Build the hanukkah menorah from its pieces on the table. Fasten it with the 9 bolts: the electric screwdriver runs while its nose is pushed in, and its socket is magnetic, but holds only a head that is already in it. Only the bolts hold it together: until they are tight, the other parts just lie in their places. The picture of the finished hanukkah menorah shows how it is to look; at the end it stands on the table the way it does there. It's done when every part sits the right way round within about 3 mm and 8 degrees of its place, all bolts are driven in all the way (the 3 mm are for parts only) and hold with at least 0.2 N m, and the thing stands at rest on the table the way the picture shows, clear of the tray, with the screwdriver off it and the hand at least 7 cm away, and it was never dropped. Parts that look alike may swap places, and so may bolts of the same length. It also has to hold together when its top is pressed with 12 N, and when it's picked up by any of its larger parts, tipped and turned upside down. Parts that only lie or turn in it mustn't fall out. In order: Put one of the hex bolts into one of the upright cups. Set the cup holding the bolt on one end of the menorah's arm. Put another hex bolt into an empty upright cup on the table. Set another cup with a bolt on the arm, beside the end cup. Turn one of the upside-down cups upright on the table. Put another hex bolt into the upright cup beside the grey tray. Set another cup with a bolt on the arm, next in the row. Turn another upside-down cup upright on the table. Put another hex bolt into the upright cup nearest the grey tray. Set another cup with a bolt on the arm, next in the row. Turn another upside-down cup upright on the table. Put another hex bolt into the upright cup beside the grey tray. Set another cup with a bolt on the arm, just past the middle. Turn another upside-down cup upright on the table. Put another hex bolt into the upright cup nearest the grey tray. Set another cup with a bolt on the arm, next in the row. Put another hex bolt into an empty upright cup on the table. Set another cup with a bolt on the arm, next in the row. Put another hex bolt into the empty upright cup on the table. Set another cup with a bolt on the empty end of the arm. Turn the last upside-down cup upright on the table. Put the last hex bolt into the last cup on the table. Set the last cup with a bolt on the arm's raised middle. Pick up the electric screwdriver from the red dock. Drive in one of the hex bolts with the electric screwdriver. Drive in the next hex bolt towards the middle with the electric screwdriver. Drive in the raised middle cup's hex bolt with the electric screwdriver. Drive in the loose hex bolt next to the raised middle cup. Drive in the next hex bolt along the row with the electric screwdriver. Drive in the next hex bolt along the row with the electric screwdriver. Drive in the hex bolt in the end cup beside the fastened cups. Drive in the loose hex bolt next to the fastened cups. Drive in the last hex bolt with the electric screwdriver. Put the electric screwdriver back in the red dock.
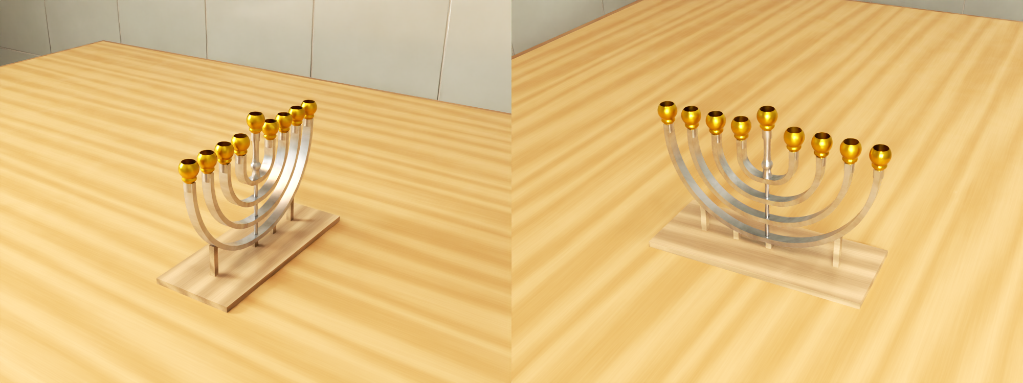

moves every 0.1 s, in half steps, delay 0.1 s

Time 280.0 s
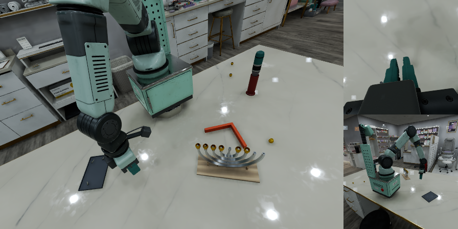C543 R447617312503600503445500583011e462486345

R423518504498558506500
R426518502498556506500
R422518502500558506500
R423518504500558506500
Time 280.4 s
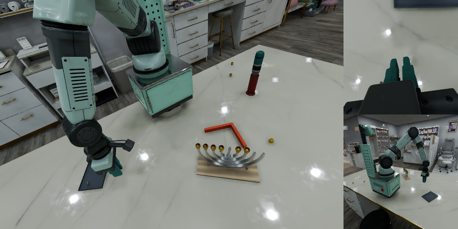C543 R431621313499600500484500599011e457490342

R425518504500556506500
R428516503500556504500
R426514500502558504500
R426516502502558504500
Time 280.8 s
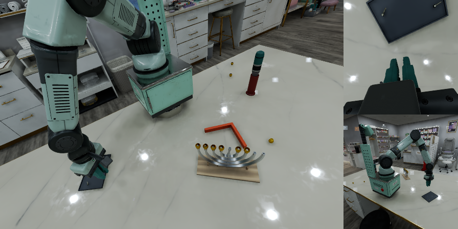C543 R414625314496600502526500597011e452497338

R430516503502556504500
R429518505502556502500
R440520504502548502500
R454522503502536502500
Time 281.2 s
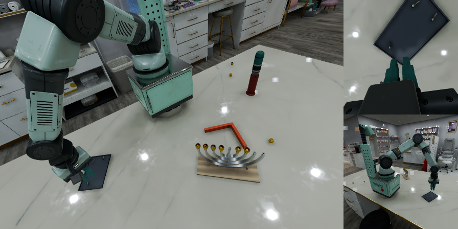C543 R399628315495600505564499577011e448506334

R472522500500522502500
R484518501500510502500
hold
R498502500500502500500
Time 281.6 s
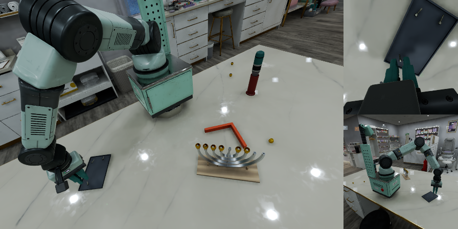C543 R392632315495600507577499564011e445512331

hold
hold
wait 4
R500500500502500502500
R500502500507500509500
